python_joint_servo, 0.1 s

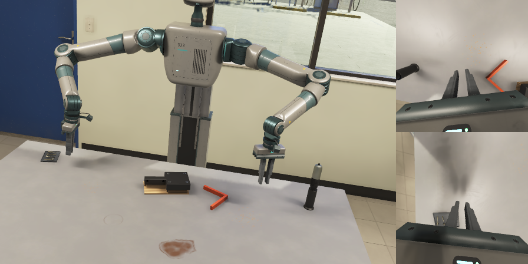R joints 27 75 -60 108 -119 69 -59, 413 -524 75, -2 -9 -100, 100 8 -2, 18. L joints 78 63 -105 102 79 -66 65, 538 424 149, 0 0 -100, 38 -92 0, 21. Torso joints 849. Camera 2166 275 1020, -92 -9 -39, -14 99 10
right.servo_j([0.469, 1.304, -1.039, 1.882, -2.077, 1.205, -1.027])
right.gripper.move(0.018)
left.servo_j([1.369, 1.096, -1.839, 1.776, 1.379, -1.155, 1.131])
left.gripper.move(0.021)
torso.move(0.849)

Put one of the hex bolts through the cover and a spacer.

right.servo_j([0.431, 1.361, -1.043, 1.805, -2.085, 1.115, -1.085])
